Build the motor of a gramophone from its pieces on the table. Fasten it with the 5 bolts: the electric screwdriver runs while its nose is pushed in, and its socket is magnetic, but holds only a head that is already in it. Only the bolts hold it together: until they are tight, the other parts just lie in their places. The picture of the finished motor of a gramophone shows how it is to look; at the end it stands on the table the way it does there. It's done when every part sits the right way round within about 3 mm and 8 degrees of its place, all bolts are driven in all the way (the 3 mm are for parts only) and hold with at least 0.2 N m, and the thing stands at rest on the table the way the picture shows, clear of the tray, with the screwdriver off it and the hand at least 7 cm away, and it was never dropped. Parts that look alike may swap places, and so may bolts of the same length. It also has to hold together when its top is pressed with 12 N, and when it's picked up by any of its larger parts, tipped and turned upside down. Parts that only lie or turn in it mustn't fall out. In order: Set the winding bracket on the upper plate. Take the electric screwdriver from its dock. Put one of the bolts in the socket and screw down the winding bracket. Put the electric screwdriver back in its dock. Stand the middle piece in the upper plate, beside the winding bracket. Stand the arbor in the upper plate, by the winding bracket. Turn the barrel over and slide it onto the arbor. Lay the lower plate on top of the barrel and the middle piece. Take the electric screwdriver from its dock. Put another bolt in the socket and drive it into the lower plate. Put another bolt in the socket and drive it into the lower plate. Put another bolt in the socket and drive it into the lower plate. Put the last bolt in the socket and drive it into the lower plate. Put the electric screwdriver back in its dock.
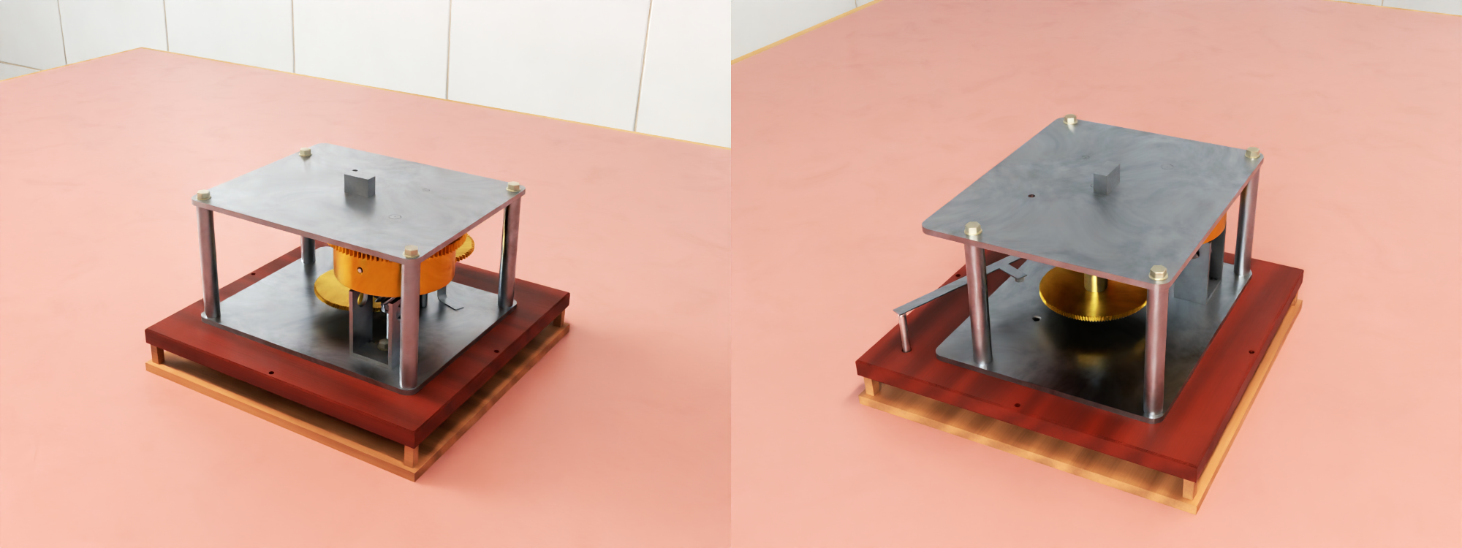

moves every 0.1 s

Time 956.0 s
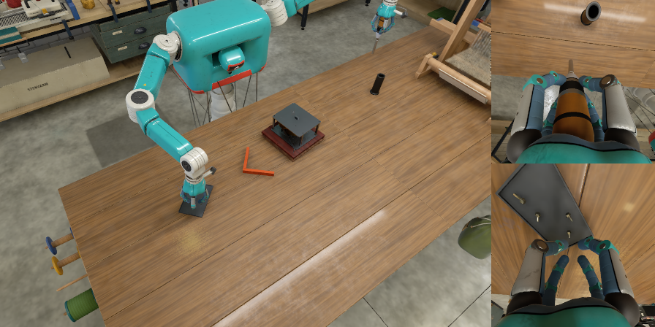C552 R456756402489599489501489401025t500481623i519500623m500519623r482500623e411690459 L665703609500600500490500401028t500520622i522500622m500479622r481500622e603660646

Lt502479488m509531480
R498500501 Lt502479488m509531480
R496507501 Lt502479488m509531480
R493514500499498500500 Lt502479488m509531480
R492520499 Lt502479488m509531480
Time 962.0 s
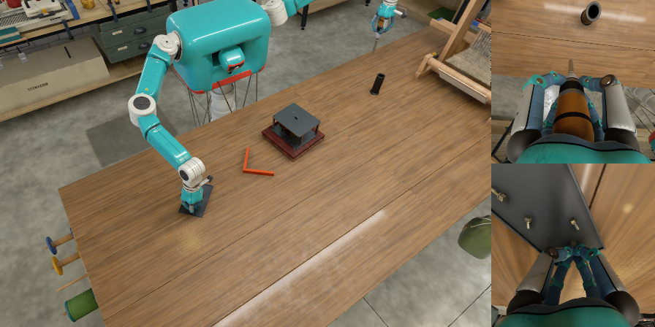C552 R452768401490599488504488401000t500495623i504500623m500506624r495500624e411696459 L665703609500600500490500401028t500520622i522500622m500479622r481500622e603660646

Lt502479488m509531480
Lt502479488m509531480
Lt502479488m509531480
Lt502479488m509531480
Lt502479488m509531480
Lt502479488m509531480
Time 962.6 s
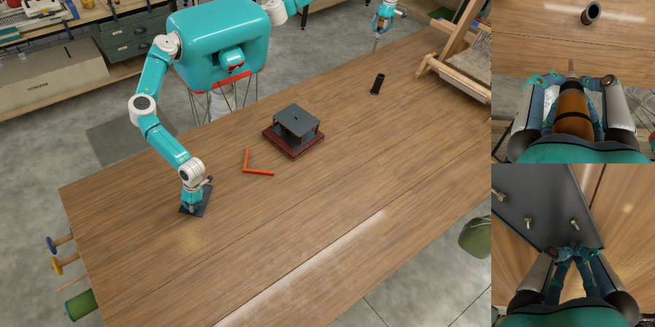C552 R452768401490599488504488401000t500495623i504500623m500506624r495500624e411696459 L665703609500600500490500401028t500520622i522500622m500479622r481500622e603660646

Lt502479488m509531480
Lt502479488m509531480
Lt502479488m509531480
Lt502479488m509531480
Lt502479488m509531480
Lt502479488m509531480
Lt502479488m509531480
Lt502479488m509531480
Lt502479488m509531480
Lt502479488m509531480
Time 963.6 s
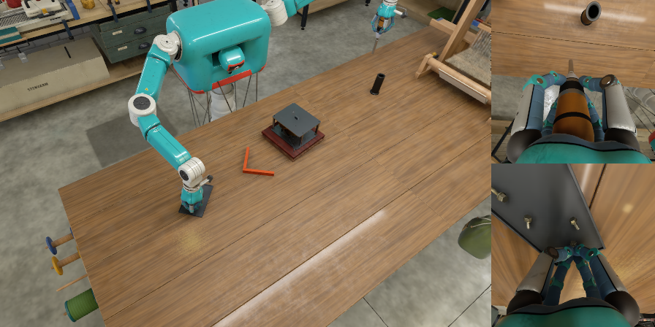C552 R452768401490599488504488401000t500495623i504500623m500506624r495500624e411696459 L665703609500600500490500401028t500520622i522500622m500479622r481500622e603660646

Lt502479488m509531480
Lt502479488m509531480
Lt502479488m509531480
Lt502479488m509531480
Lt502479488m509531480
Lt502479487m509531479
Lt502479487m509531479
Lt502479487m509531479
Lt502479488m509531480
Lt502479488m509531480
Lt502479488m509531479
Lt502479488m509531479
Lt502479487m509531479
Lt502479488m509531480
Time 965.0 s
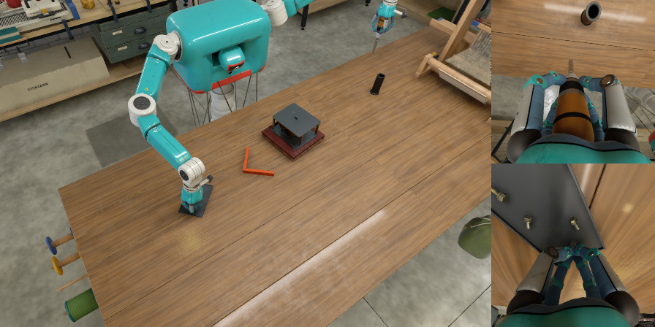C552 R452768401490599488504488401000t500495623i504500623m500506624r495500624e411696459 L665703609500600500490500401028t500520622i522500622m500479622r481500622e603660646

Lt502479488m509531480
Lt502479488m509531479
Lt502479488m509531479
Lt502479488m509531479
R499500501 Lt502479488m509531479
R499494501 L494497496499502500500t502479488m509531479
R499485501 L488497490499506500500t502479488m509531479
R505476505503498498500 L480497483498510501500t502479488m509531479
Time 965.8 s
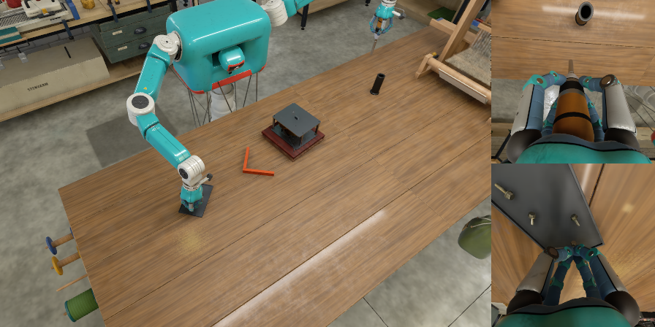C552 R452765402490599489504489401000t500495623i504500623m500506624r495500624e410695459 L661703606500600499484499401028t500520622i522500622m500479622r481500622e602660647

R513474512508495496500 L472498476497513502500t502479488m509531479r518500490
R522480522511493494500 L469498473496515501500t502479488m509531479
R530490530513493493500 L468498473496515501500t502479488m509531479
R533495534513492493500 L467496473495516501500t502479488m509531479
R534496534512492492500 L467495472495516501500t502479488m509531479
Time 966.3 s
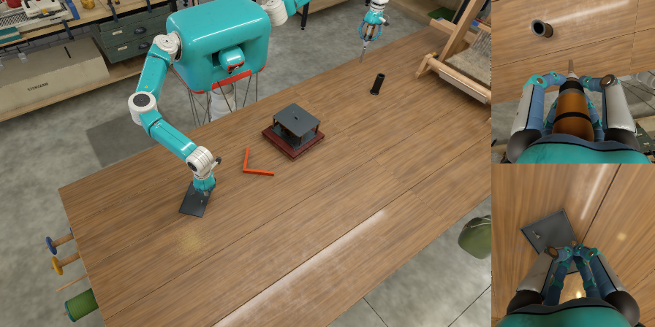C552 R468758416502600510518509402000t500495623i504500623m500506624r495500624e413693459 L644703591496600492456491411028t500520622i522500622m500479622r481500622e600660651

R533496533512493491500 L468496472496515501500t502479488m509531479
R533494532512493491500 L469497472496515501500t502479488m509531479
R533493532512492491500 L468497472495516500500t502479488m509531479
R533492533511493491500 L467497473495516500500t502480488m509531479
R531493531510494491500 L466496474495515500500t502480488m509531479
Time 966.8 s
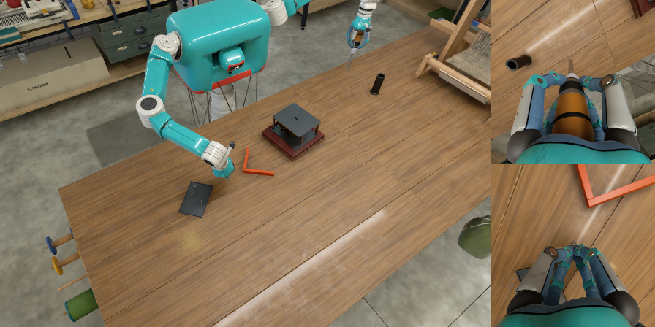C552 R487755434516593532534525409000t500495623i504500623m500506624r495500624e419697459 L626702575492599485432484428028t500520622i522500622m500479622r481500621e601660649

R529494526510494491500 L467496473495515499500t502479488m509531479
R523495520508495492500 L468496473495515499500t502479488m509531479
R514497515505497495500 L469496474494515499500t502480488m509531479
R506498509502498497500 L468496473494515499500t502480488m509531479
R502498504 L468496472495515499500t502480488m509531479
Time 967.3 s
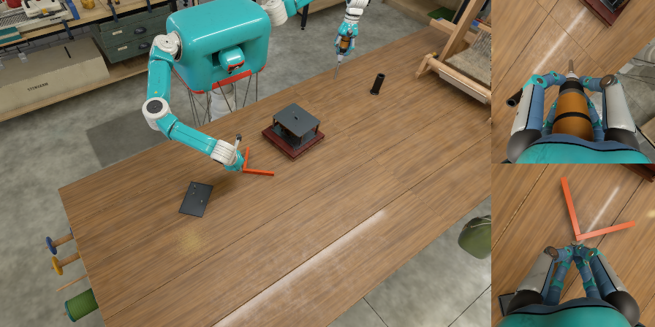C552 R496754443523588543543530415000t500495623i504500623m500506624r495500624e424701460 L608702560489597478414480453028t500520622i522500622m500479622r481500621e603658644

L468496471495515499500t502480488m509531479e506492481
L467496472494515499500t502480488m509531479
L466495473494515498500t502480488m509531479
L466498473494515498500t502480488m509531479
L466499472494515497500t502480488m509531479r518499491
